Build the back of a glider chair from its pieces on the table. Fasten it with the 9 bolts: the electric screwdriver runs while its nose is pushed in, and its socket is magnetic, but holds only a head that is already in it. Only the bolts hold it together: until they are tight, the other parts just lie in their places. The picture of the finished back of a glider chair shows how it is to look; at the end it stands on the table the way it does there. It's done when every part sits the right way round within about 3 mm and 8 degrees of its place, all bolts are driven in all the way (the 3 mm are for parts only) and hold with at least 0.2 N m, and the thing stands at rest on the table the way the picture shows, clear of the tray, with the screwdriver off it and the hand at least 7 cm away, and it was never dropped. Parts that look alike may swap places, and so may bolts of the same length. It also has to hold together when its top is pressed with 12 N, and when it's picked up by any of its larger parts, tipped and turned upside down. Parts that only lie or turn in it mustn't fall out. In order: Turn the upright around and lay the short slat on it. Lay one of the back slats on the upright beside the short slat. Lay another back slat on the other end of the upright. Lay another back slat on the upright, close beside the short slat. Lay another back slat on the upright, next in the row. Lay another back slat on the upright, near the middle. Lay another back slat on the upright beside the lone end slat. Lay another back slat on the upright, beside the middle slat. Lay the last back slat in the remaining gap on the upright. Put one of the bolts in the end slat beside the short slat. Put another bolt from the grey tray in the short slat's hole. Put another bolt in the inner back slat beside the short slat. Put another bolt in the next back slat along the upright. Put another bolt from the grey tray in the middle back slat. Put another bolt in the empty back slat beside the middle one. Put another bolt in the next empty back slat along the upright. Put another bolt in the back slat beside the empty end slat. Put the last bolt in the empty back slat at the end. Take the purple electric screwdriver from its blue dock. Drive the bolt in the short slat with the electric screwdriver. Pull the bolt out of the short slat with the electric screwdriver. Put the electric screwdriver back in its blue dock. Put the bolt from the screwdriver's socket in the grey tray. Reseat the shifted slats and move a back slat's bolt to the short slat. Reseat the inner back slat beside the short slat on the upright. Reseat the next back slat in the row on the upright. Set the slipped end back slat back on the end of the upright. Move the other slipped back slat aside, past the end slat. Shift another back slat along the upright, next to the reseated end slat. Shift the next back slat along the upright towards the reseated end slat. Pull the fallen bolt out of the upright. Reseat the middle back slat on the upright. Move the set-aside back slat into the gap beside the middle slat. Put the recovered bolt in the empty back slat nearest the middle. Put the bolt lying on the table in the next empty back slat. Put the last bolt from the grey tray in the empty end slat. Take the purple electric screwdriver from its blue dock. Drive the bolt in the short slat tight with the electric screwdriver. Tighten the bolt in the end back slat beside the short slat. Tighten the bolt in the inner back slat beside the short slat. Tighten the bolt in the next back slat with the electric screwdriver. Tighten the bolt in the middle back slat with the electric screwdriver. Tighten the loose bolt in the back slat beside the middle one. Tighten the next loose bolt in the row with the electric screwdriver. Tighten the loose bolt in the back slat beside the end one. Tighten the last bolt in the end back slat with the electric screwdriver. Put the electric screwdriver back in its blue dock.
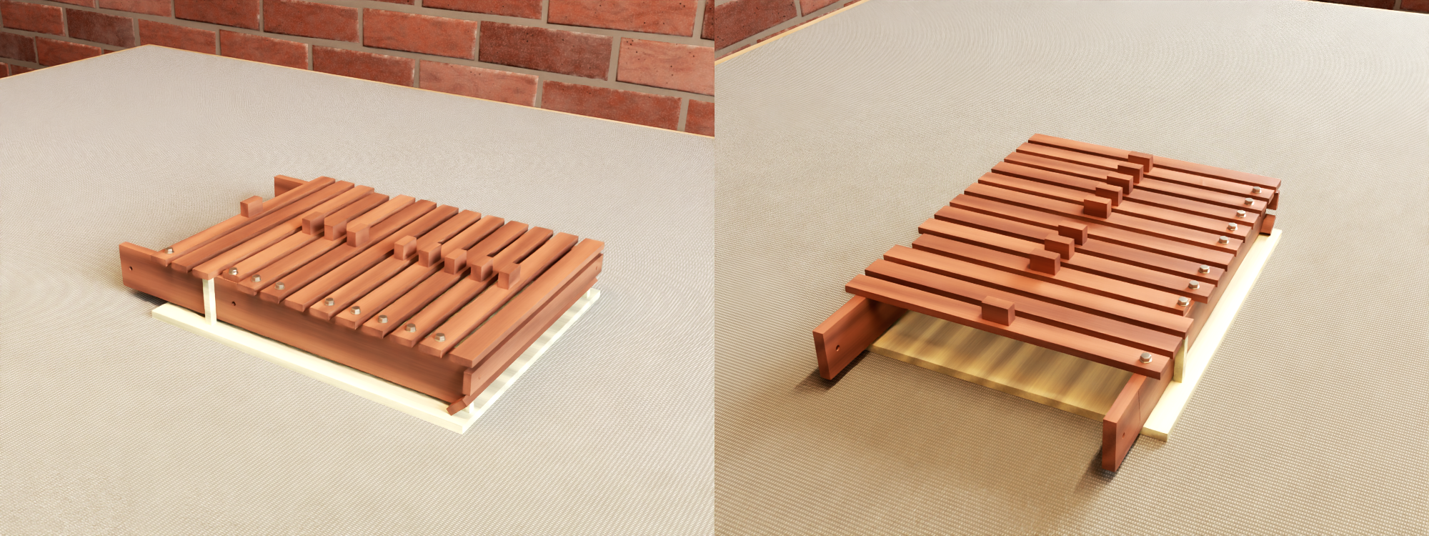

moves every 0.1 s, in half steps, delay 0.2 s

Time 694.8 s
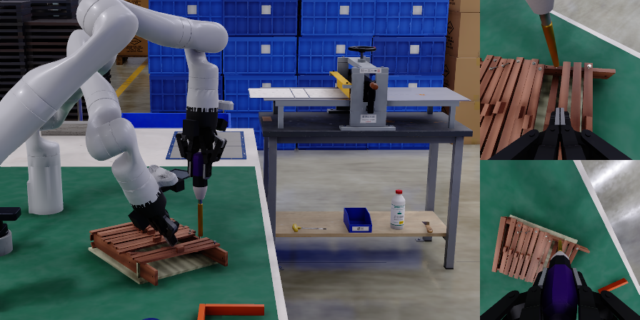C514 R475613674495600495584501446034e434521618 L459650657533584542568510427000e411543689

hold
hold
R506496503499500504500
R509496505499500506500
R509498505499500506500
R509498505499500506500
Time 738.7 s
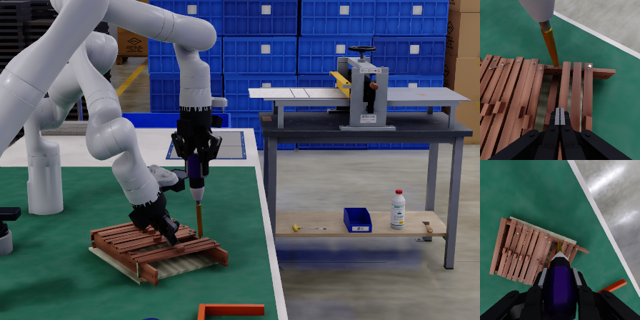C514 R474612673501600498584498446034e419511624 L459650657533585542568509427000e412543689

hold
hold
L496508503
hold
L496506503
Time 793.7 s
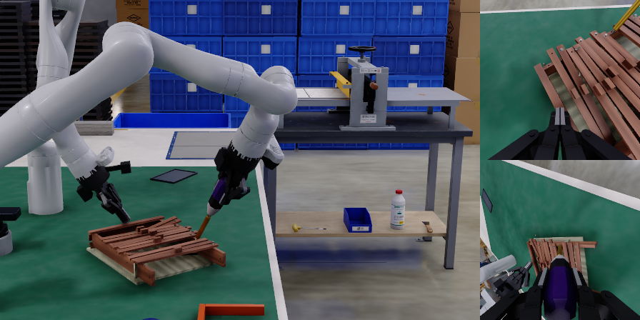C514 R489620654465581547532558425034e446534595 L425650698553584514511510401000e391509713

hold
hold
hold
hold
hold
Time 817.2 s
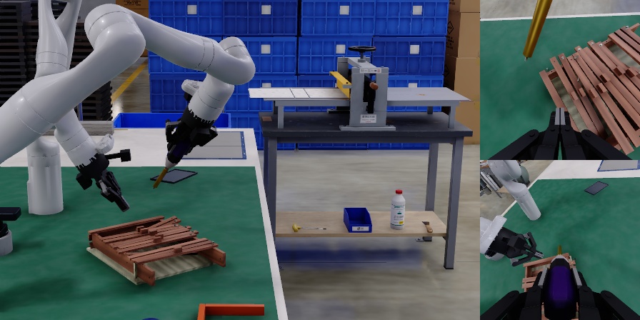C514 R462602689456571554588522543034e441527594 L425642698552584515511511401000e389504721

hold
hold
hold
hold
hold
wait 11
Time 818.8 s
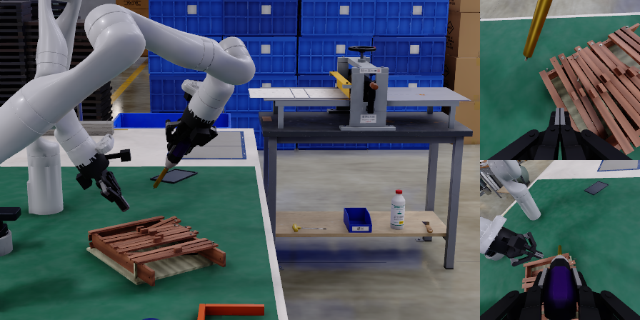C514 R462602689456571554588522543034e441527594 L425642698552584515511511401000e389504721

hold
hold
hold
hold
hold
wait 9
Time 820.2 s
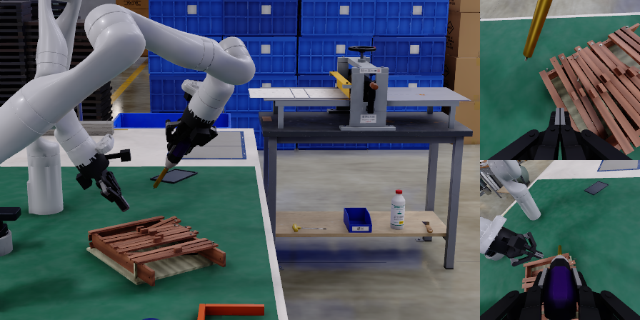C514 R462602689456571554588522543034e441527594 L425642698552584515511511401000e389504721

R502498500 L502500500500500500522
R510496499500500498500 L508496503503502495500
R522494495 L519492505507506491500
R533490491500500498500 L525488505510510486500
R541488488500502498500 L531486508514510484500
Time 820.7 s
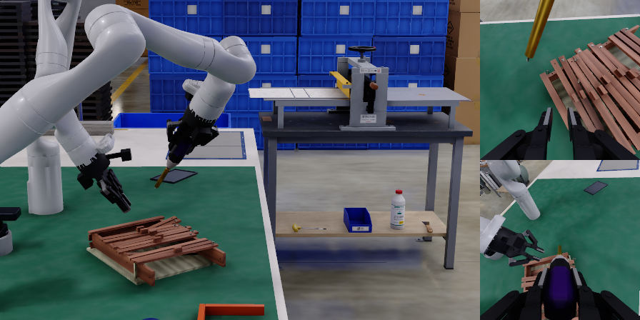C514 R464602689456572554588521543034e441527594 L426642699554583516510512401022e388504721

R547486487499502496500 L538484509518512481500
R549488487 L544482510519514479500
R546488485498502498500 L548482510519514477500
R544490486497502496500 L548480510519514475500
R537490489 L548480512521516475500
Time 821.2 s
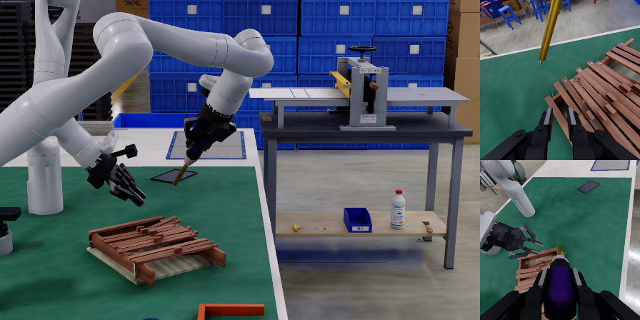C514 R475599686458573554589520542034e444531596 L436638701568570520502526403022e388507715

R527492492500500498500 L548480512521516475500
R516494496 L548480512521516475500
L544480510519516475500
L540482509517514477500
L535484507515512480500
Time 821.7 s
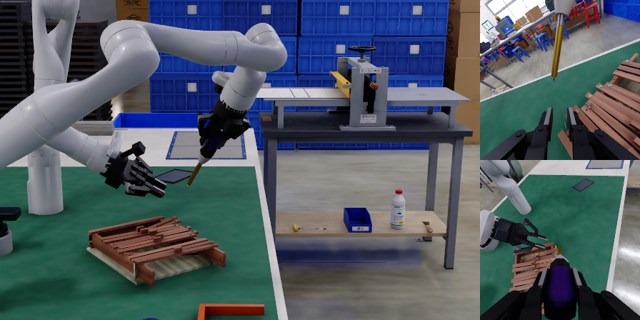C514 R483597683460575553589518541034e447534599 L449632704584550521497543410022e388514704

L531486508512510484500
L525490509510508486500
L515494506507504491500
L504498499
hold
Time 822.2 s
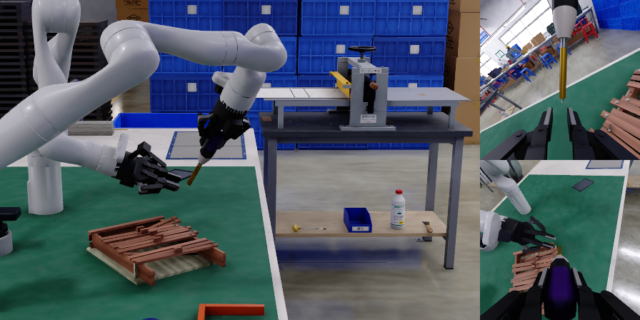C514 R483597683461575553590518541034e447534599 L457629706592534518496554416022e390521696

hold
hold
hold
hold
hold
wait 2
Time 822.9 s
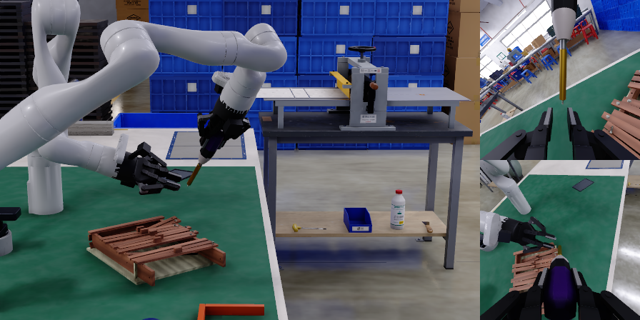C514 R483597683461575553590518541034e447534599 L457629706593534518496555416022e390522695

hold
hold
hold
hold
hold
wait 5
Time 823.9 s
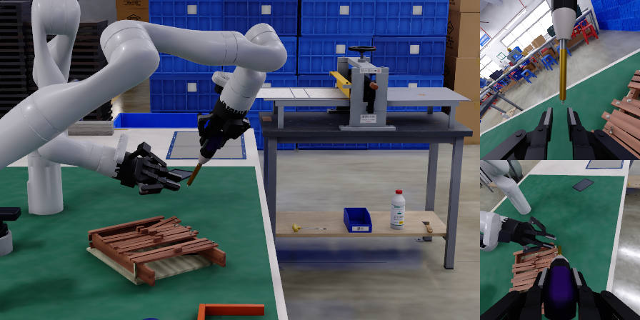C514 R483597683461575553590518541034e447534599 L457629706593534518496555416022e390522695

hold
hold
hold
hold
hold
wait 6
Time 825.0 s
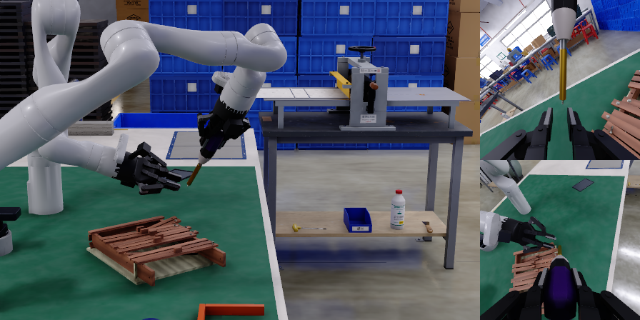C514 R483597683461575553590518541034e447534599 L457629706593534518496555416022e390522695

hold
hold
hold
hold
hold
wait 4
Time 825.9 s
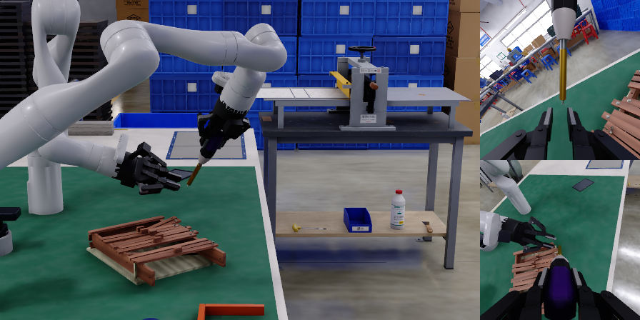C514 R483597683461575553590518541034e447534599 L457629706593534518496555416022e390522695

hold
hold
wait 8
L504502499
L512506496
L518510498
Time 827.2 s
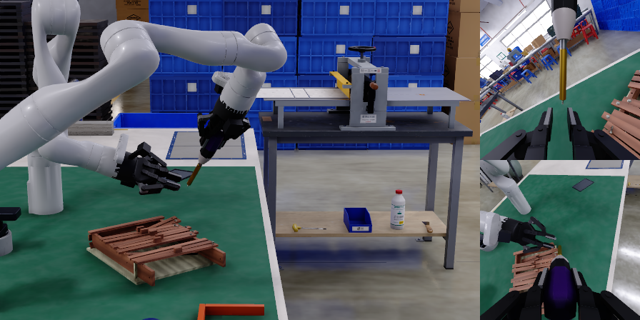C514 R483597683461575553590518541034e447534599 L457629706593534518496555416022e390522695

L520510499
L520508501
L518508501
L514506502
L508504501
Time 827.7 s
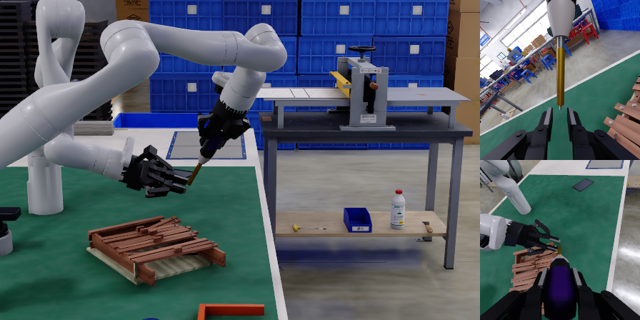C514 R483597683461575553590518541034e447534599 L462631706593533518496555416022e393524694

L502502500
hold
L500500500
hold
hold
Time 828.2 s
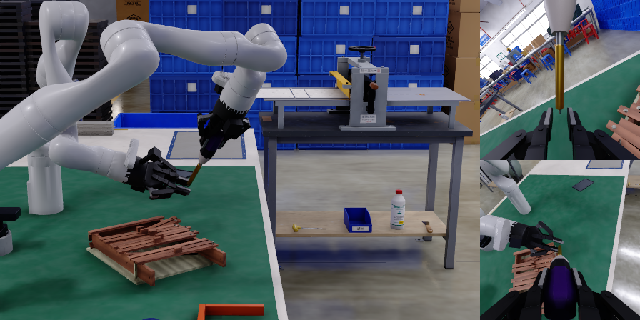C514 R483597683461575553590518541034e447534599 L464632706593534518496555416022e395525694

hold
hold
hold
hold
hold
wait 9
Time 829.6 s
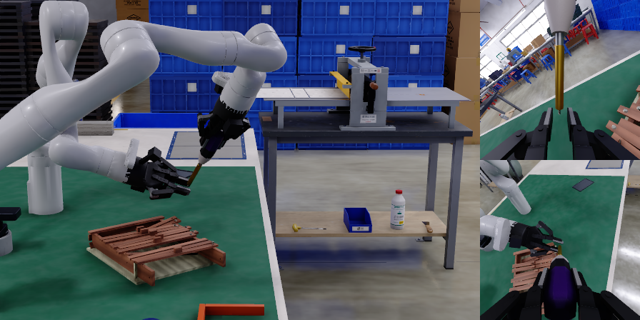C514 R483597683461575553590518541034e447534599 L464632706593534518496555416022e395525694

hold
hold
hold
hold
hold
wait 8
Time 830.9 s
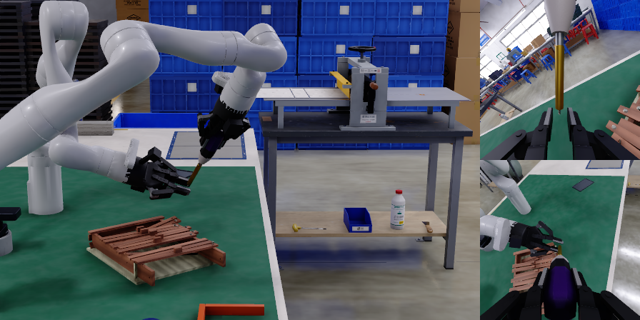C514 R483597683461575553590518541034e447534599 L464632706593534518496555416022e395525694

hold
hold
hold
hold
hold
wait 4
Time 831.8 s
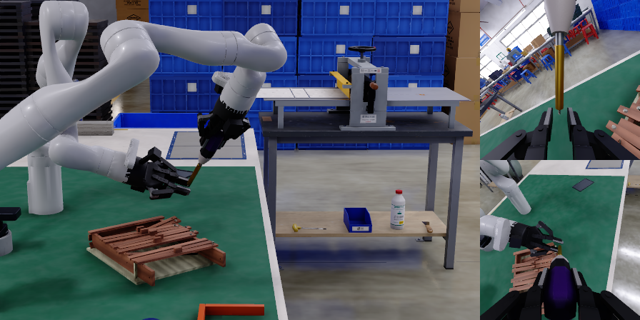C514 R483597683461575553590518541034e447534599 L464632706593534518496555416022e395525694

hold
hold
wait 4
L502498500
hold
hold
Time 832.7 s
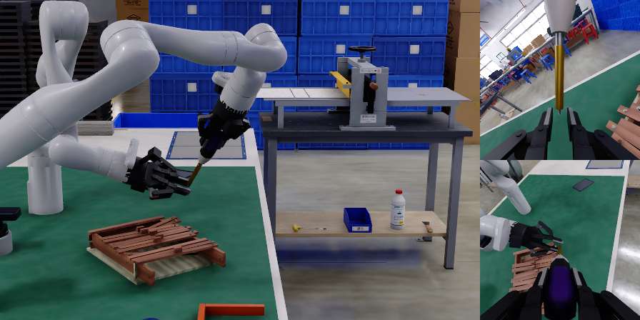C514 R483597683461575553590518541034e447534599 L464632706593534518496555416022e395525694

hold
L500498500500500500478
hold
hold
hold
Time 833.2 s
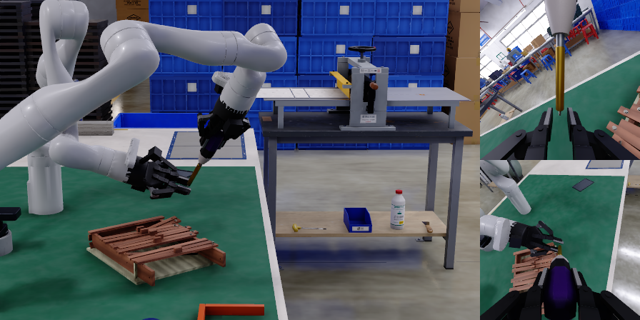C514 R483597683461575553590518541034e447534599 L464631706593534518496555416022e395525694

hold
hold
hold
hold
hold
hold
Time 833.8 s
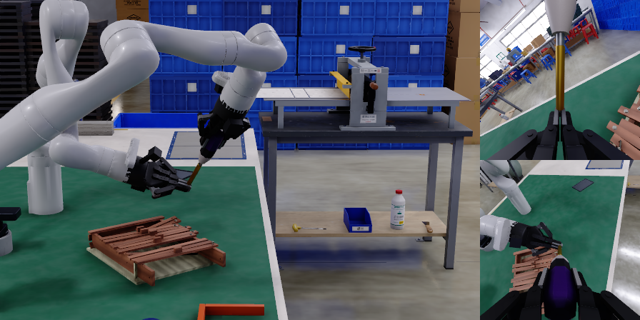C514 R483597683461575553590518541034e447534599 L464632706592534518496555417002e395525694

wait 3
L500500500
L500502500
hold
L498502500
L498502500
hold
R502498500
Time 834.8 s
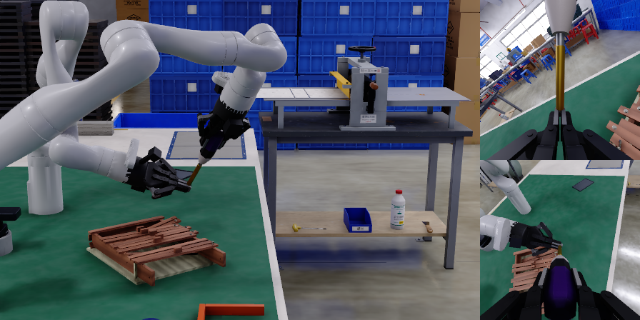C514 R483597683461575553589518541034e447534599 L464632706593533518496555416002e395525694

L500502502
hold
hold
hold
hold
hold
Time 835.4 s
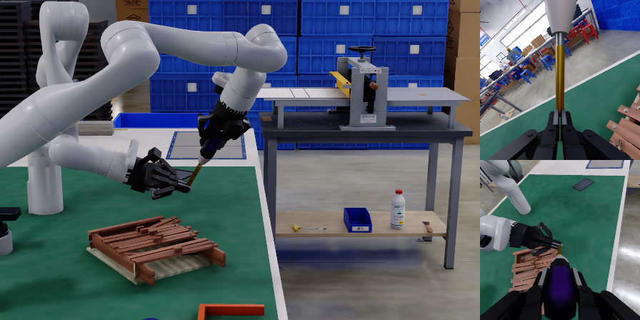C514 R483598683461575553589518541034e447534599 L464632706593533518496555416002e395526694

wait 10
L500500500
hold
L498502502
hold
L498502500
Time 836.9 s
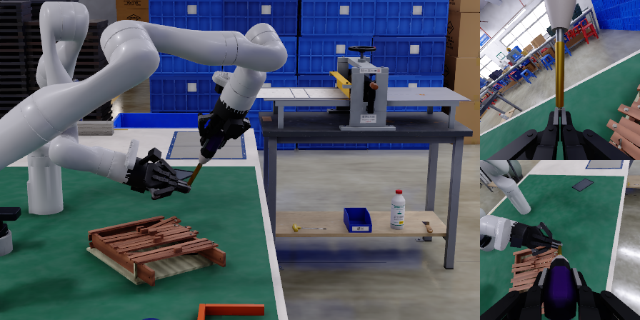C514 R483597683461575553590518541034e447534599 L464632707592534518496555416002e395526693

L500502500
hold
hold
hold
hold
